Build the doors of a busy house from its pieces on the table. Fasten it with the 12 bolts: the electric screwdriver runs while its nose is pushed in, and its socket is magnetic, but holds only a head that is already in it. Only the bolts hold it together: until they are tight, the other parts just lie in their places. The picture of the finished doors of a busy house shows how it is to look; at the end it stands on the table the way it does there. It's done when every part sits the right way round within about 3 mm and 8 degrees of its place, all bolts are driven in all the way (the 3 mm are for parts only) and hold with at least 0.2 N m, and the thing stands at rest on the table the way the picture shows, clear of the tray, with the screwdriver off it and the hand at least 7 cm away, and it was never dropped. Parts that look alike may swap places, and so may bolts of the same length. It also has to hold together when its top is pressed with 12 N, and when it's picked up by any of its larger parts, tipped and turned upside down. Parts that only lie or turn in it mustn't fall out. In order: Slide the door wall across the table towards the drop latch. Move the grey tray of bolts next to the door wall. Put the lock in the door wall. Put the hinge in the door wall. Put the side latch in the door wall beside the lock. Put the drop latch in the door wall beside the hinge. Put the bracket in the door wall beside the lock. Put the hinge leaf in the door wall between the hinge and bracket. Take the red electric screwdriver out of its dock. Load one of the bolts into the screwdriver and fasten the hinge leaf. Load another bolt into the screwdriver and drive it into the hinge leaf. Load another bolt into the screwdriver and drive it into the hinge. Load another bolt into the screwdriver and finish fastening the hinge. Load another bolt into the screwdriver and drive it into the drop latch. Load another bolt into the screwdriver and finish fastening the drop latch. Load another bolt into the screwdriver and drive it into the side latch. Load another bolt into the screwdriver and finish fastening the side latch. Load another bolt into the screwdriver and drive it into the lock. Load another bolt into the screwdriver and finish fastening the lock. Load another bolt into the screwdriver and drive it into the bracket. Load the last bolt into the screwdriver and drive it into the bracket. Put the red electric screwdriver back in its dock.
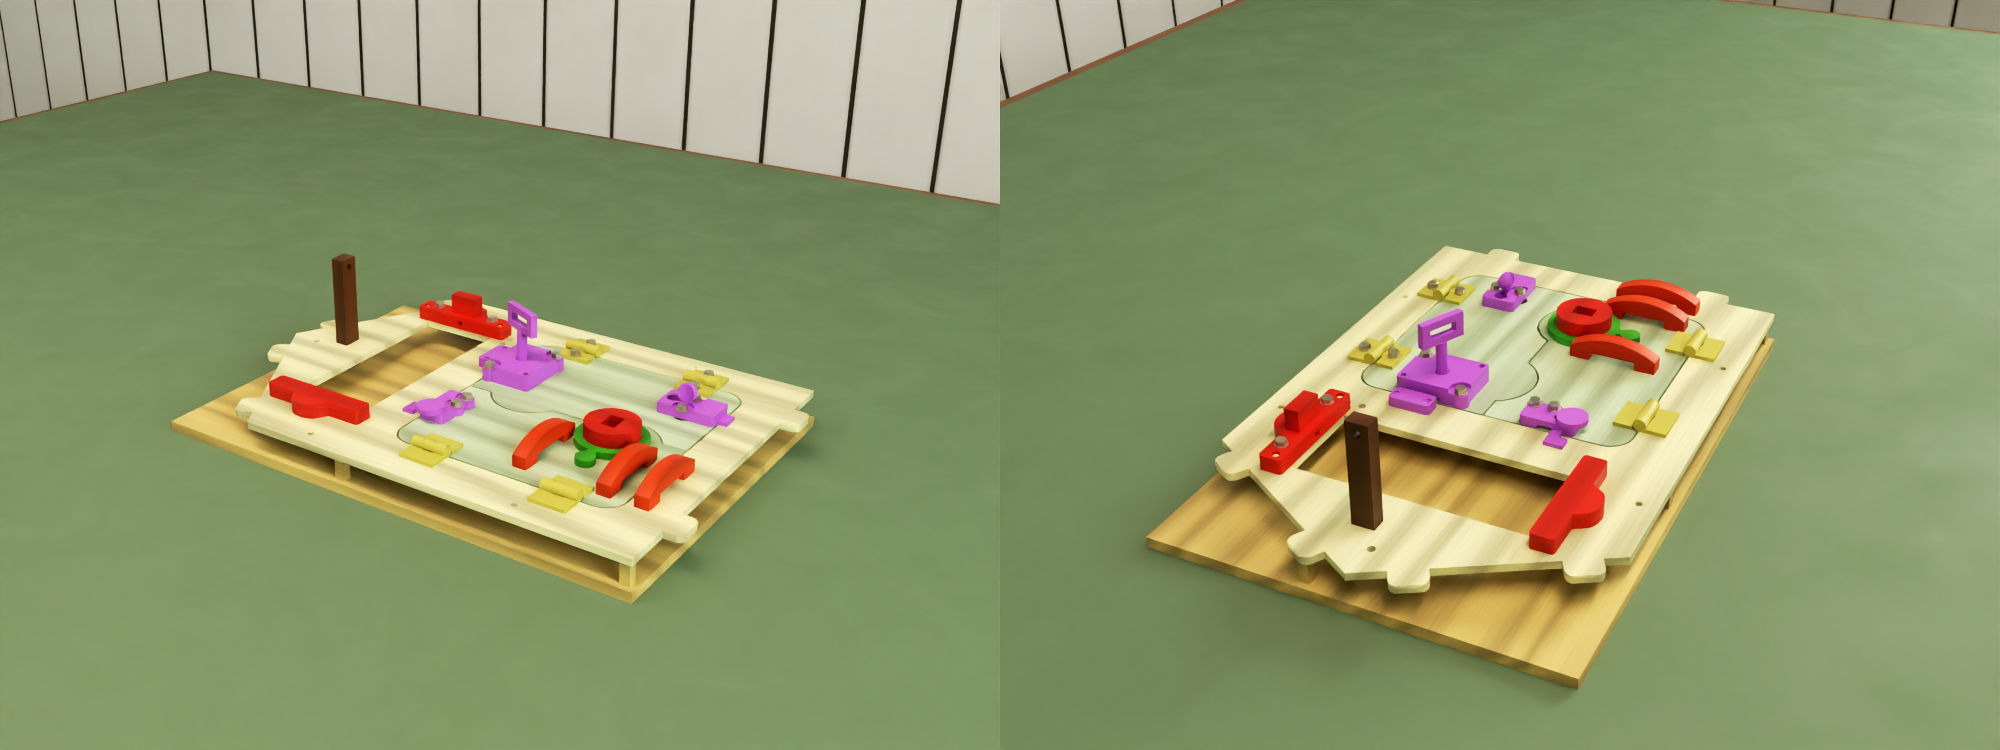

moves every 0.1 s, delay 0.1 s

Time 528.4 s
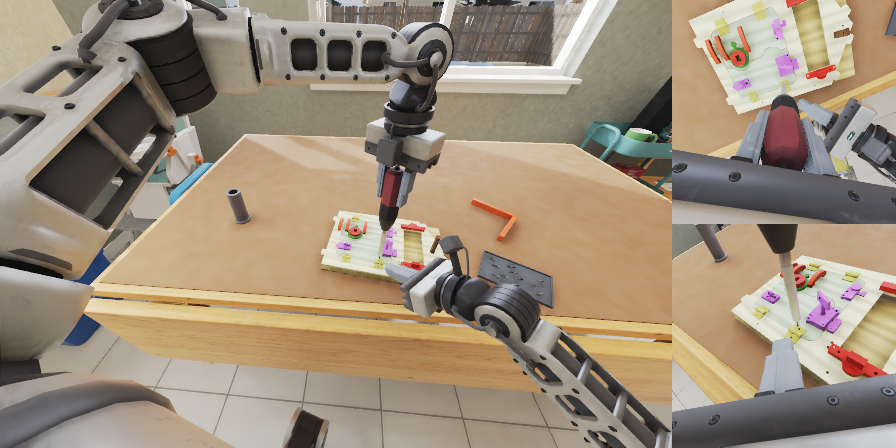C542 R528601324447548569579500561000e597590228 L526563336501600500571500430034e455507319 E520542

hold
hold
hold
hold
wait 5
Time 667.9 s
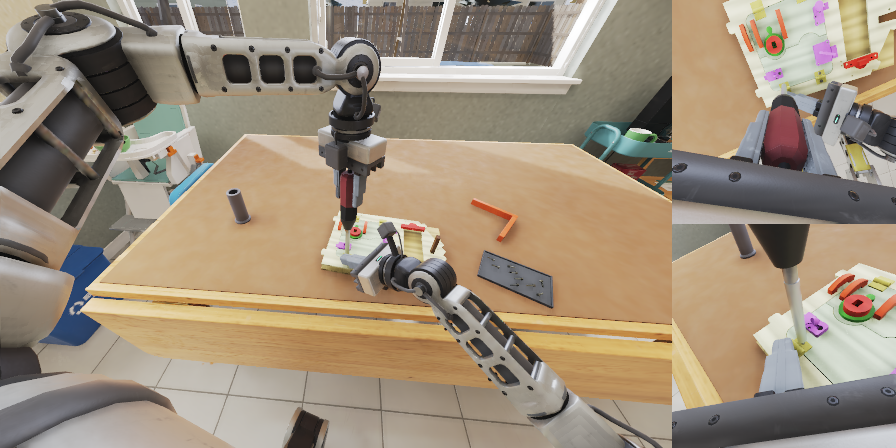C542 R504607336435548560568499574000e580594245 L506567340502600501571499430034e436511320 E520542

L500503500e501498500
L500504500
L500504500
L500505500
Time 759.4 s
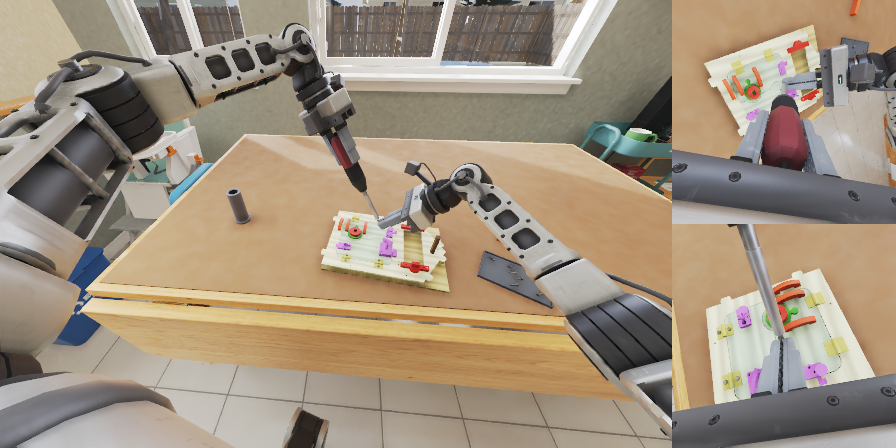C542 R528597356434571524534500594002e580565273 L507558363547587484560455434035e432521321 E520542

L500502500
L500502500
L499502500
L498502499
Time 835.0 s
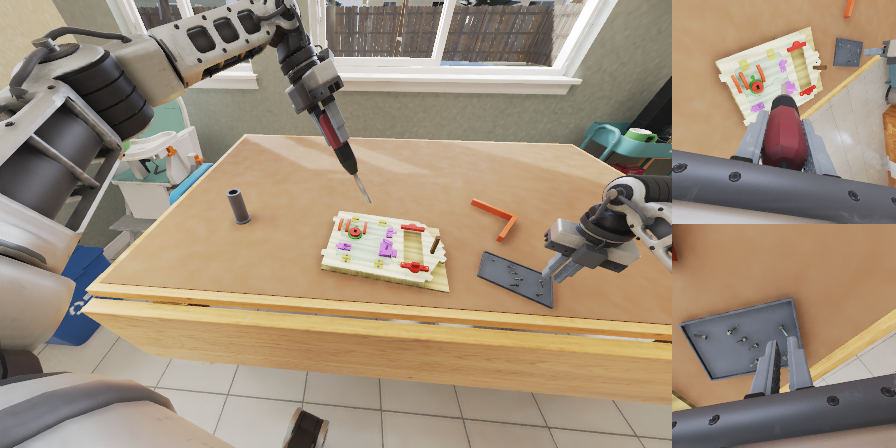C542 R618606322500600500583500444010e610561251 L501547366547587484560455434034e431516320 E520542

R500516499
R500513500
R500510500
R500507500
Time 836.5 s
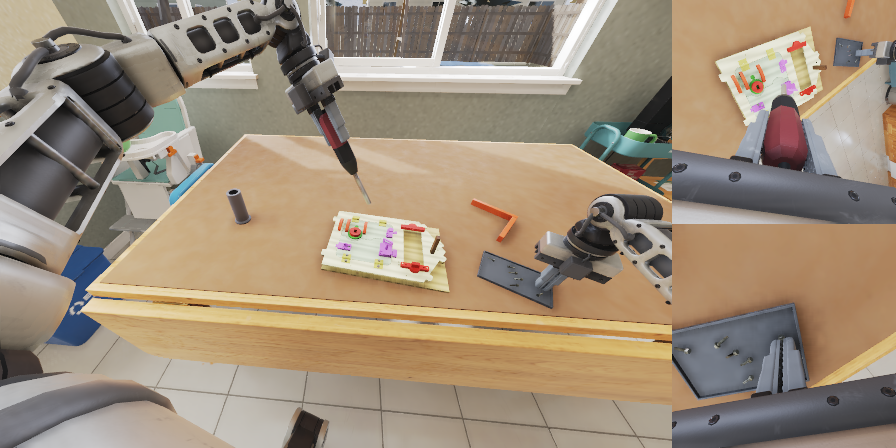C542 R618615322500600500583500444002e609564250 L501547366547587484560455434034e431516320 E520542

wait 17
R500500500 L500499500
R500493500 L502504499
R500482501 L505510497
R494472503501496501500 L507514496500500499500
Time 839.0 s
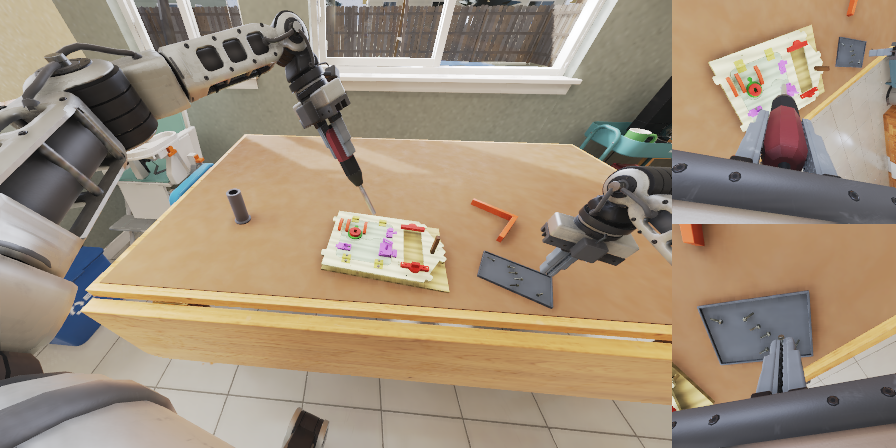C542 R613600324496600502588505453002e610559252 L505555364547587484560455434034e430519321 E520542

R463468514505479508500e497488512
R461473515506478508500 Le500496499
R458478516508476508500
R455485517510475509500
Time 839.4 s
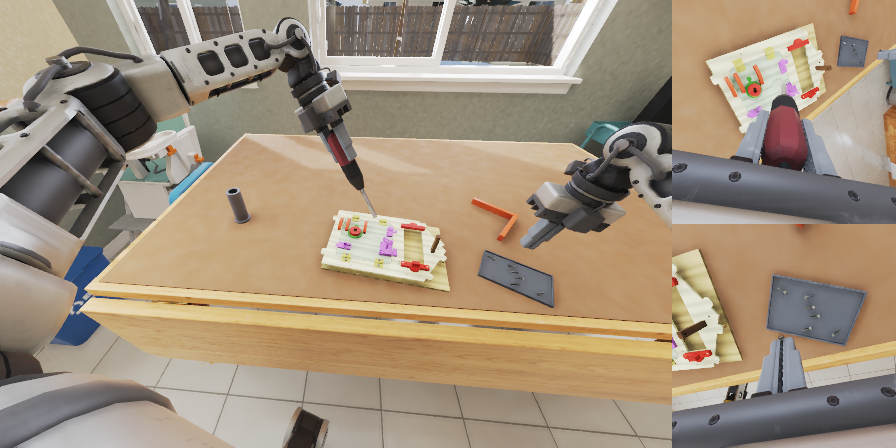C542 R597586330483598507597517484002e608554257 L505556363547587484560455434034e430519320 E520542

R453491519511474509500
R452495519512474508500
R452497518513474508500 L500499500
R453500518515475508500
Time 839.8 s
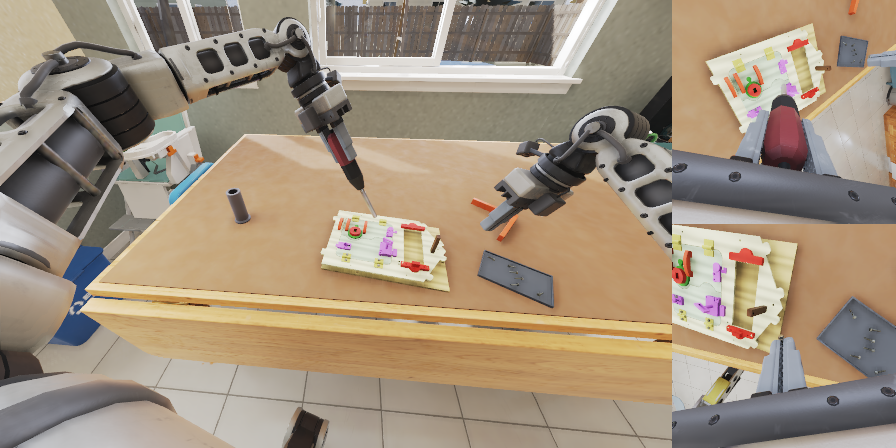C542 R576581338467594513592529526002e602555263 L505556363547587484560455434034e430519320 E520542

R453501519516476507500
R453504519516476506500
R453508519517477506500
R455515518517479506500
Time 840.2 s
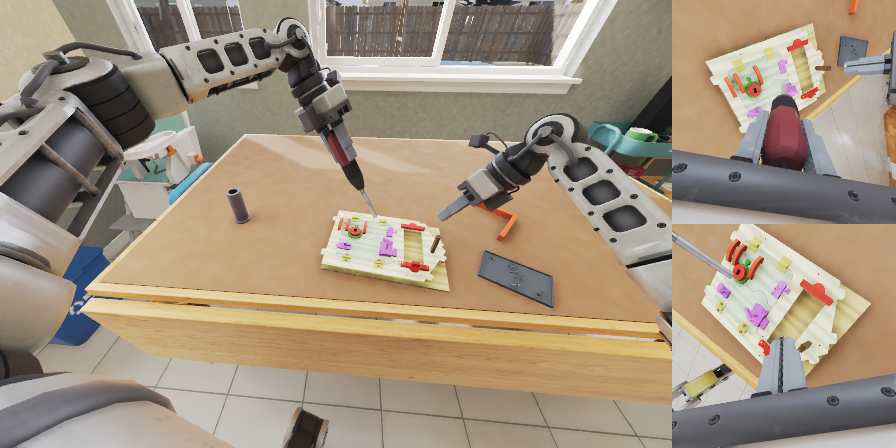C542 R555582346452586518572527564002e594557269 L505556363547587484560455434034e430519320 E520542

R458520516517481505500
R462523514517483504500
R467523513516484504500
R473519510513487503500
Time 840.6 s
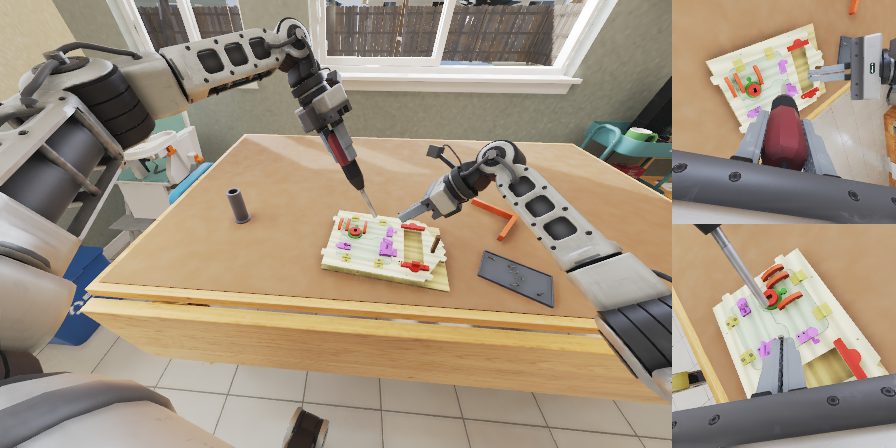C542 R535591354438575523545510589002e583564272 L505556363547587484560455434034e430519320 E520542

R480514507509491502500
R489508503505495501500
R496503501
hold
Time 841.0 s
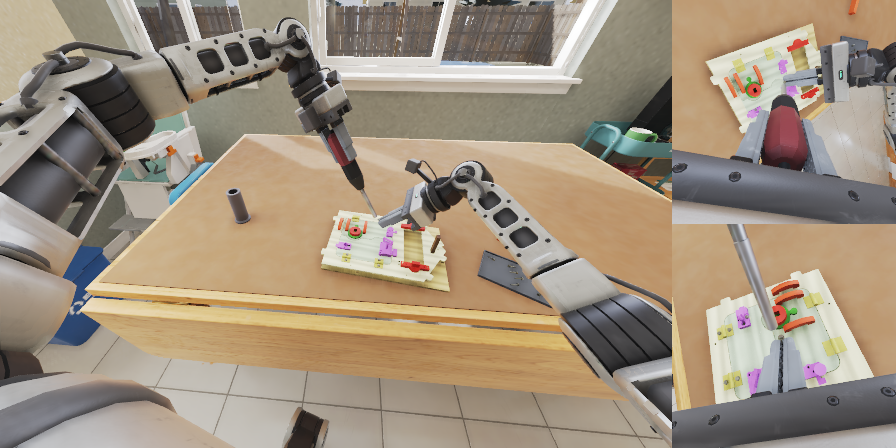C542 R528597356434571523534500594002e579566273 L505556363547587484560455434034e430519320 E520542

hold
hold
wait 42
L501499500
L503501501
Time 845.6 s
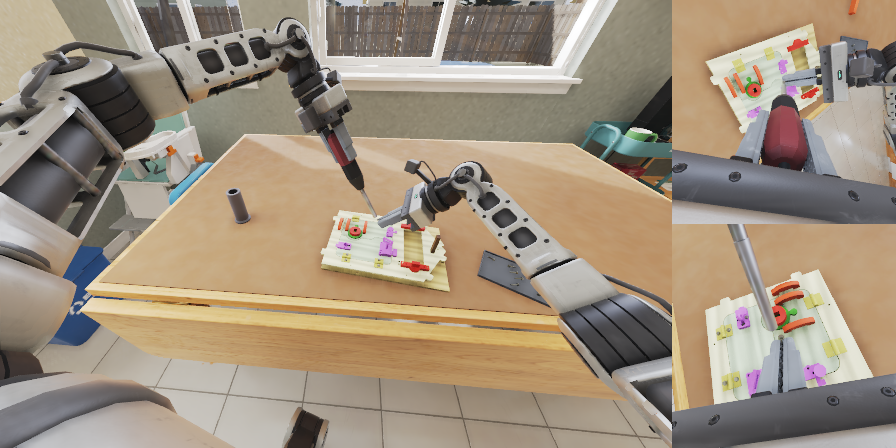C542 R528597356434571524534500594002e579566273 L505556363547587484560455434034e430519320 E520542

L504503502
L504503502
R500499500 L504502501
L503502500
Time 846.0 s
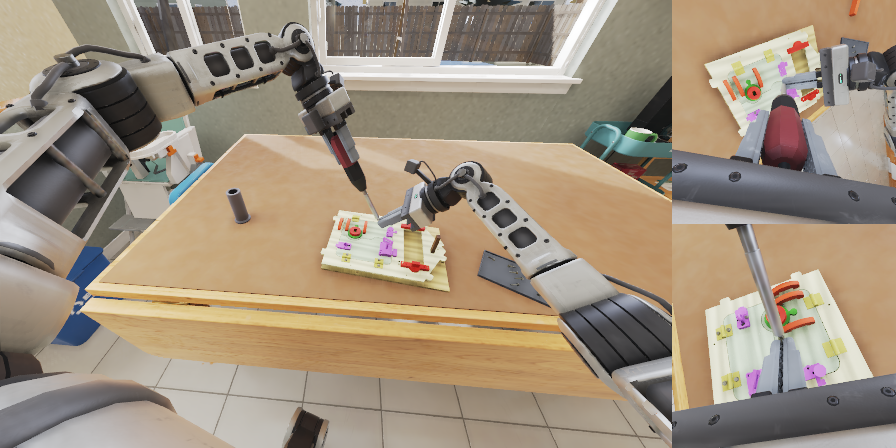C542 R528597356434571524534500594002e579566273 L507558364547587484560455434034e432519321 E520542

L502502499
hold
L500501499
L499501500
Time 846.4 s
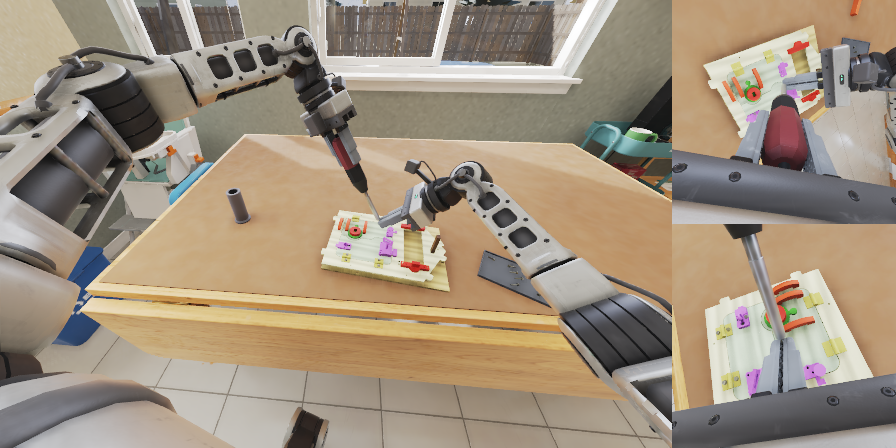C542 R528597356434571523534500594002e579566273 L508559364547587484560455434034e432520321 E520542

L498502500
L497502501
R500499500501500502500
R500499500502500505500 L501500500
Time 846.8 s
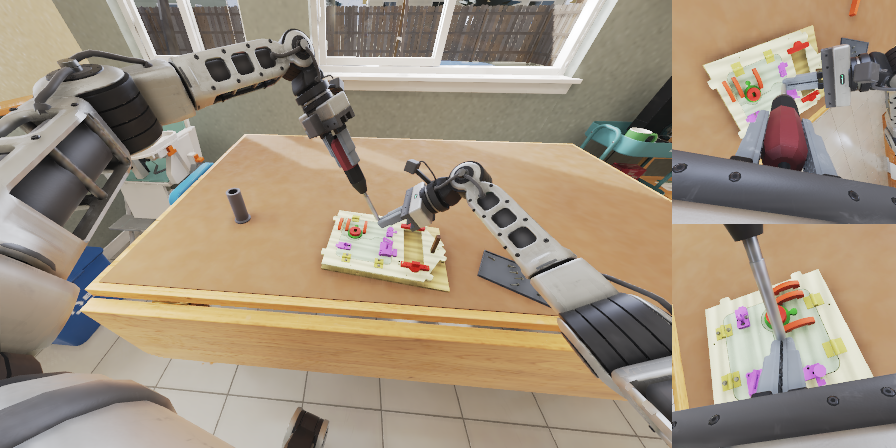C542 R528597356434571524534500594001e579566273 L507559364548586483559454434034e431520321 E520542

R501499500502501507500
R500499499501501508500 L502500499501500501500
R499499499501501506500 L502500499
L502501500
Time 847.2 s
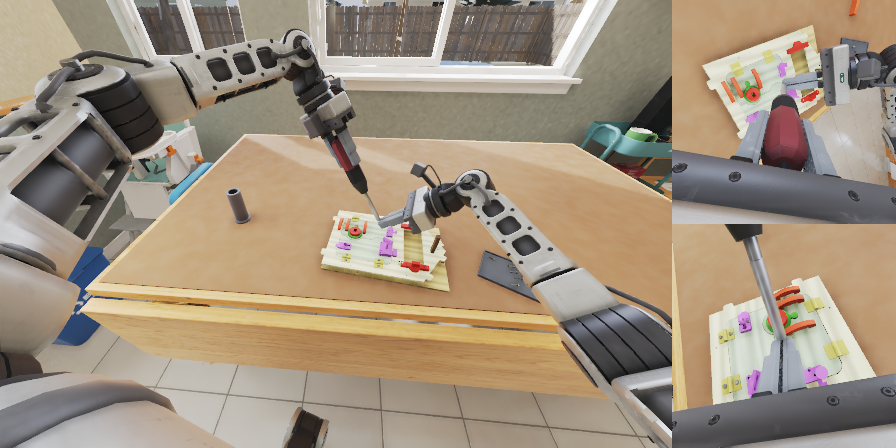C542 R528597356427564526535502594001e579568272 L508559364548586484559454434034e432520321 E520542

R499498500 L503502499
L504503499
L504503499
R498497500500499501500
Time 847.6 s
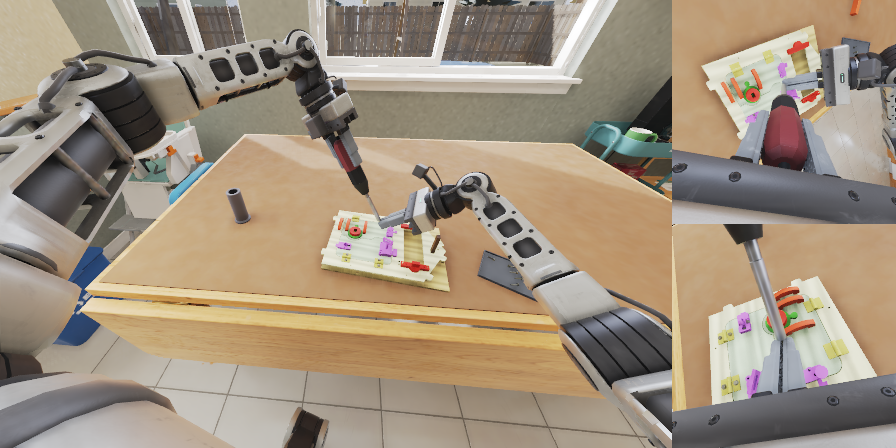C542 R528597356427563526535502594001e579569271 L508560364547587484560455434034e433520321 E520542

R498497500 L501501499
L498498500
L497497500
L498498500
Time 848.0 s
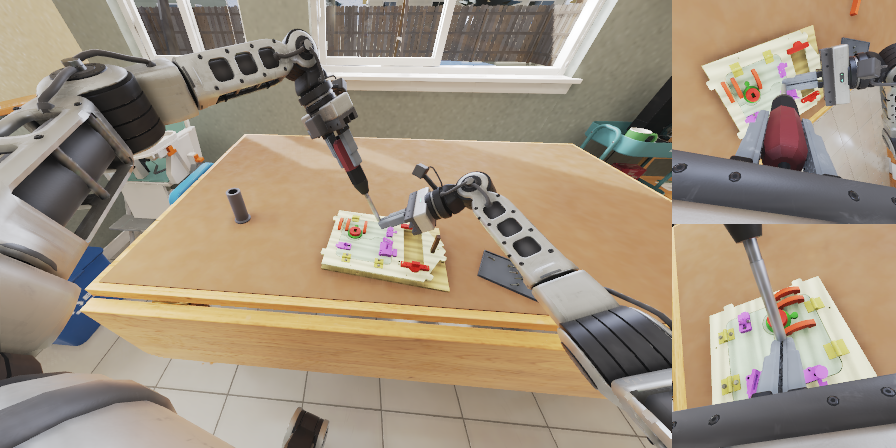C542 R528597356427563526534502594001e579569271 L508559364548586484560455434034e432520321 E520542

hold
hold
hold
hold
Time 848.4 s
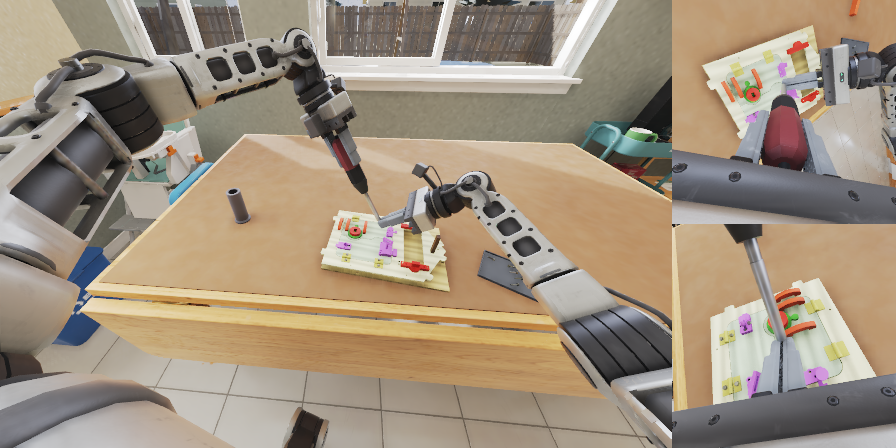C542 R528597356426563526534502594001e579569271 L508559364548586484560455434034e432520321 E520542

hold
hold
hold
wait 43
R500500500500500500515
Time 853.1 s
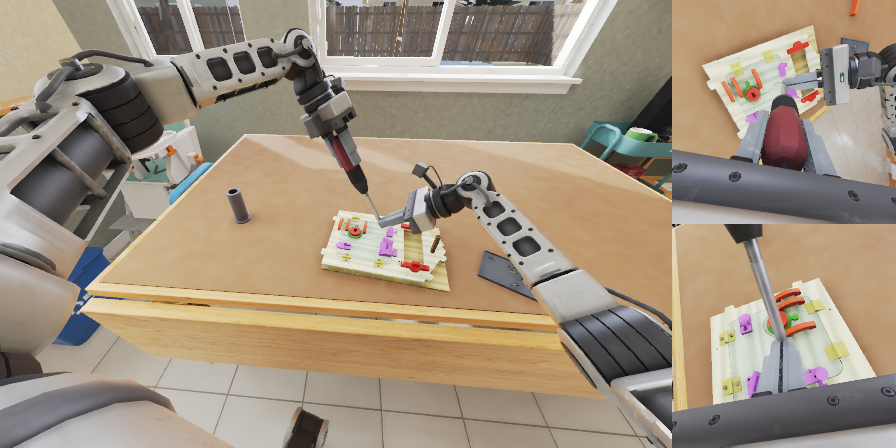C542 R528597356426563526534502594001e579569271 L508559364548586484560455434034e432520321 E520542

R500500500500500500509
hold
hold
R501500499 L500497500
R507495497e503502497 L496492502
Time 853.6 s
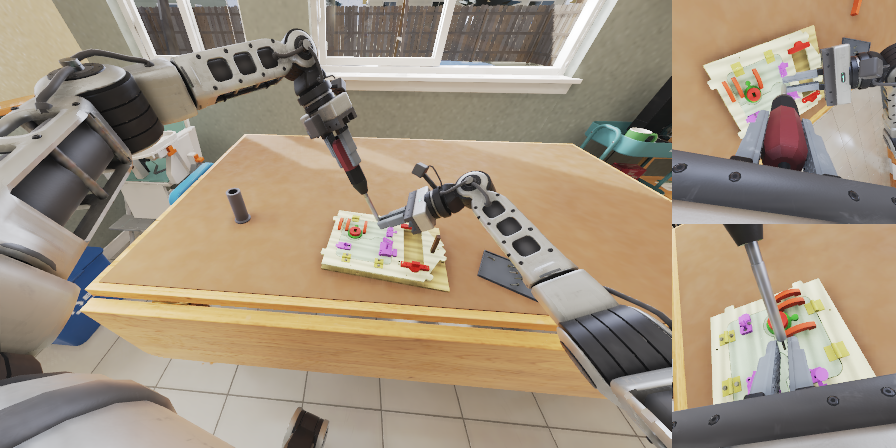C542 R528597357426563526534502594010e579569271 L508559364547587484560455434034e432520321 E520542

R516489493500500499500 L493486501500500501500
R525482489502497496500 L493485492503500507500
R531476486504493491500 L496489480506500515500
R536474483505490488500 L498493469508500522500
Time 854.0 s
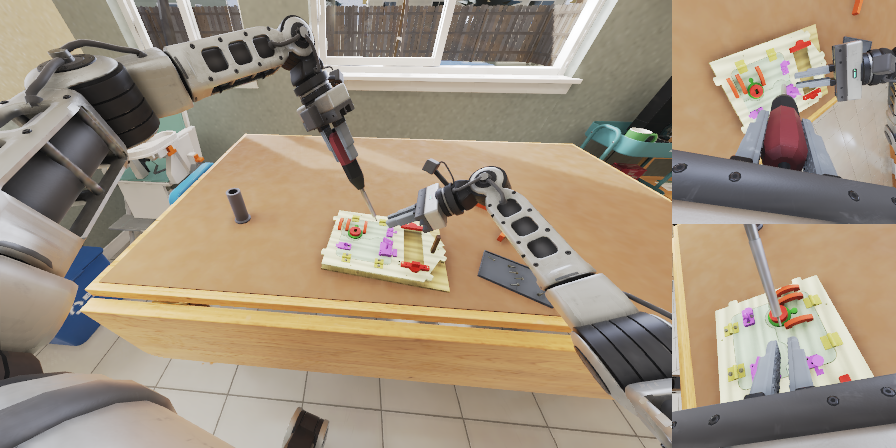C542 R534592354428564525533500594010e584569269 L506555363543589486562459433034e431517320 E520542

R539476481506489486500 L499497463509500526500
R541480481506488484500 L499504467508500523500
R543484481505487483500 L499513475506500518500
R545491481505485483500 L499516487503500510500
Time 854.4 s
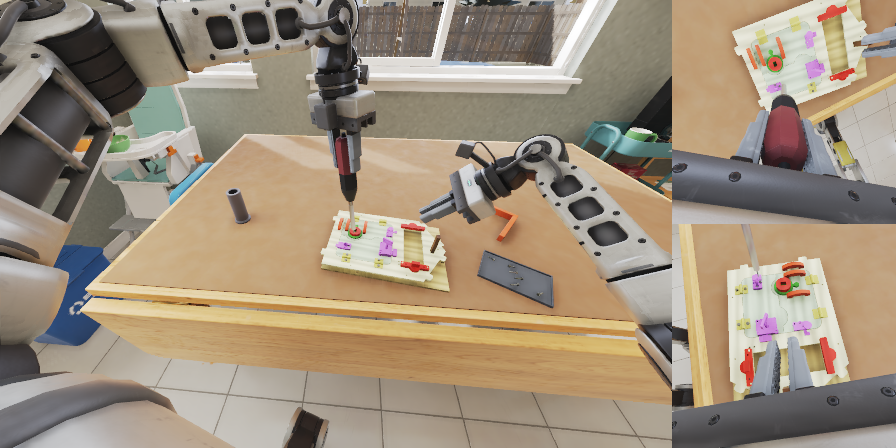C542 R551582346439576521516486598010e594561267 L505555349510599498571492430034e435507319 E520542

R547497479505484483500 L500515496
R548500478503484483500 L500509500
R548500477502483483500e516490487 L500503500
R547502478502482484500
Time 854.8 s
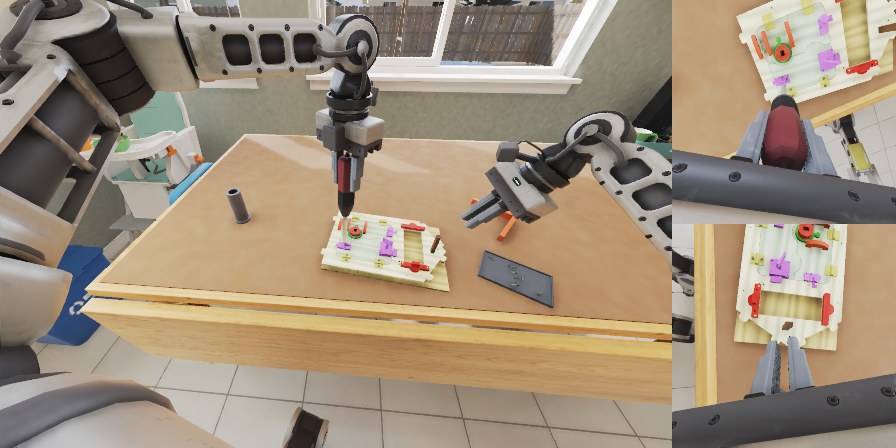C542 R571580337456589515489479597010e604555261 L505562345501600501571500430034e437508319 E520542

R546506478501482484500
R545513479500483485500
R543520481500484486500
R538527482499485487500
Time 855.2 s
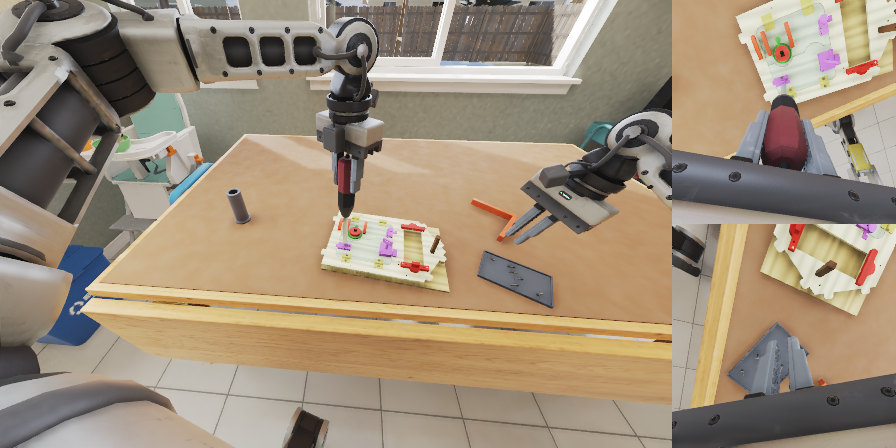C542 R592583328476597508459483590010e610552255 L505562345501600501571500430034e437508319 E520542

R533531483498487489500
R530533485498488490500
R528532487498489491500
R523527490499491493500
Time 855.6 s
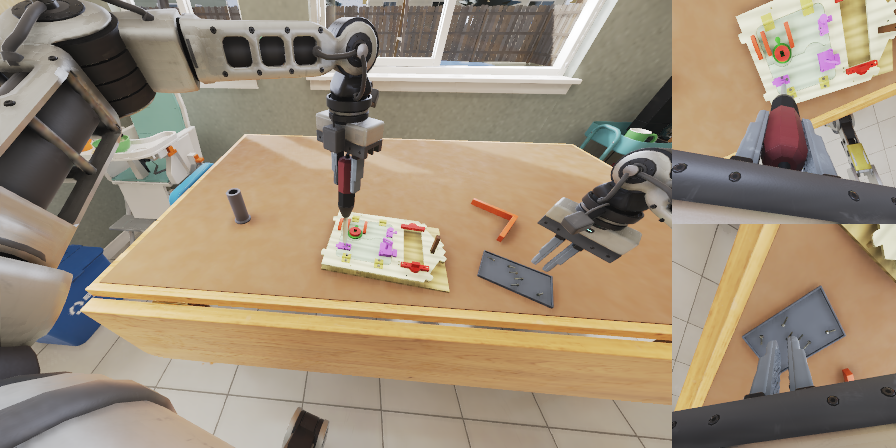C542 R609598320493600501437495578010e615554247 L505562345501600501571500430034e437508319 E520542

R517520493499493495500
R510512496499497497500
R504504499500499498500
hold
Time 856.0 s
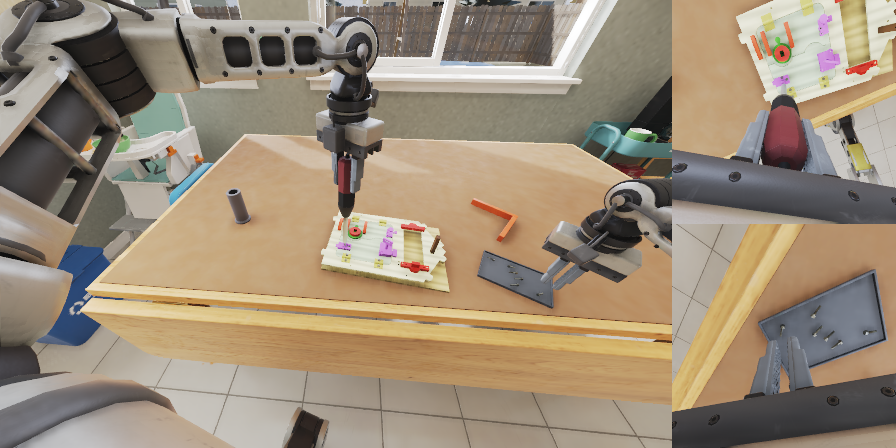C542 R615605317500600500431500572010e615555245 L505562345501600501571500430034e437508319 E520542

hold
hold
hold
hold
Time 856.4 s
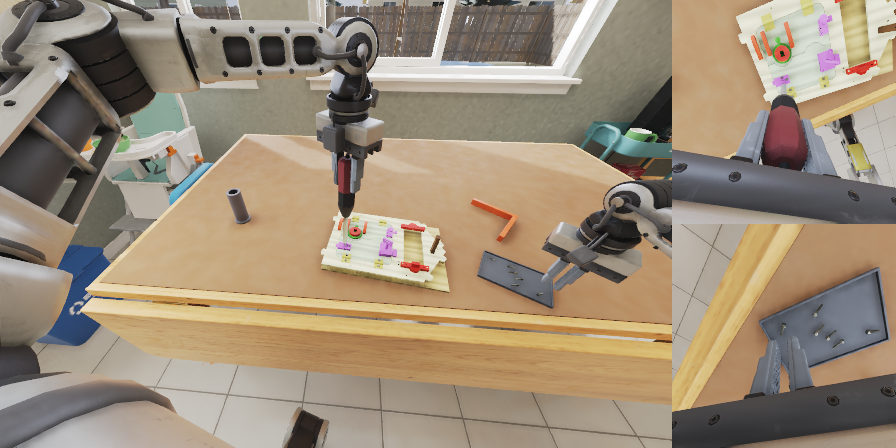C542 R615605317500600500431500572010e615555245 L505562345501600501571500430034e437508319 E520542

hold
hold
hold
hold
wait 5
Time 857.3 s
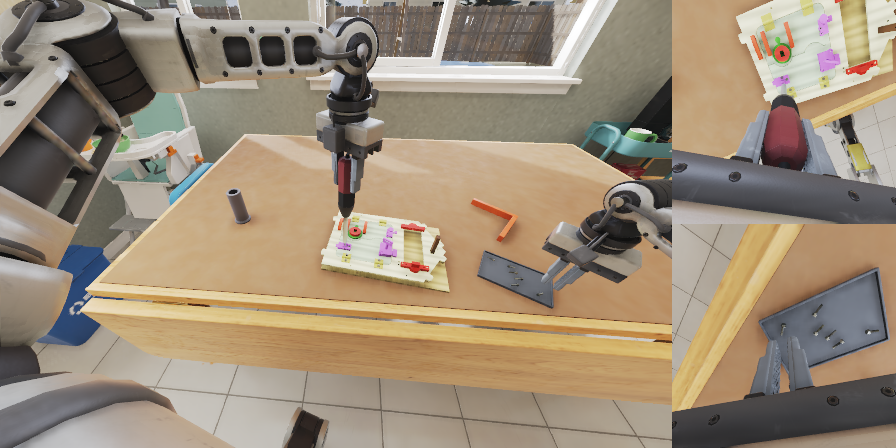C542 R615605317500600500431500572010e615555245 L505562345501600501571500430034e437508319 E520542

hold
hold
hold
hold
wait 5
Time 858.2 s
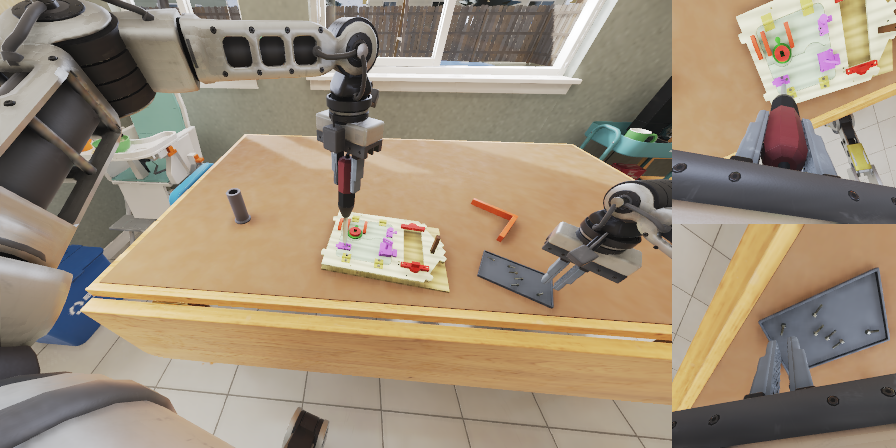C542 R615605317500600500431500572010e615555245 L505562345501600501571500430034e437508319 E520542

hold
hold
hold
hold
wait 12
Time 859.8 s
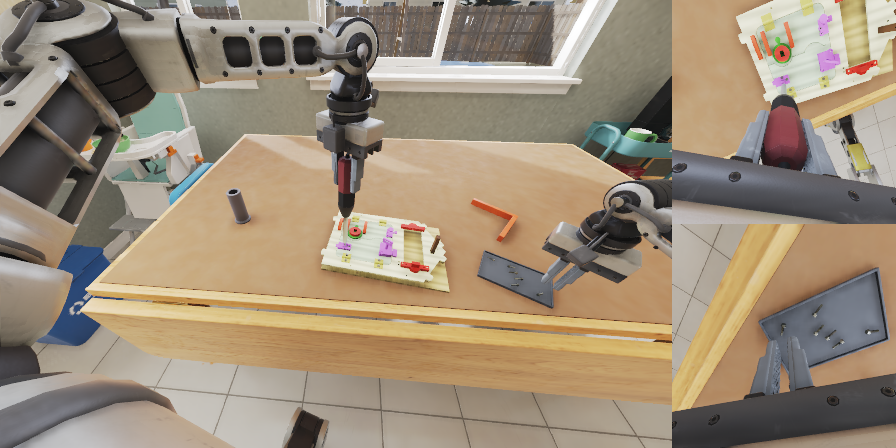C542 R615605317500600500431500572010e615555245 L505562345501600501571500430034e437508319 E520542

hold
hold
hold
hold
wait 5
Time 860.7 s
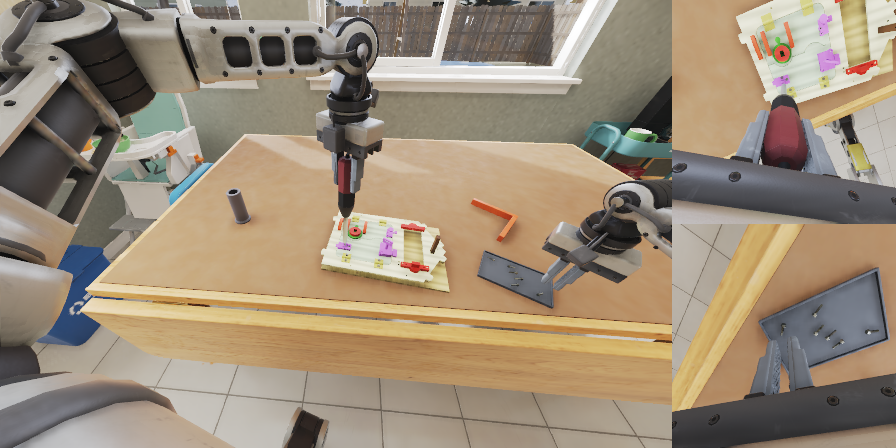C542 R615605317500600500431500572010e615555245 L505562345501600501571500430034e437508319 E520542

hold
hold
hold
hold
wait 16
